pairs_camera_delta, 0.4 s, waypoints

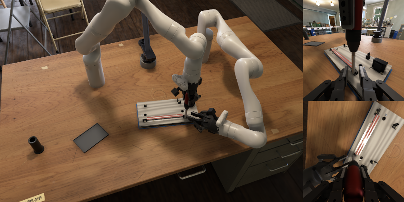R 169 -11 1221, 1 63 78, -55 -64 53, 32. L 209 78 1291, -80 -29 53, 57 -64 51, 26. Camera 1109, 0 -63 -77

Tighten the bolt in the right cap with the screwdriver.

R: position x=+0 y=+3 z=+3 rotation rx=+0.2 ry=+0.0 rz=+0.1 grip=-32 | L: position x=+0 y=+0 z=+0 rotation rx=-0.2 ry=+0.2 rz=-0.4
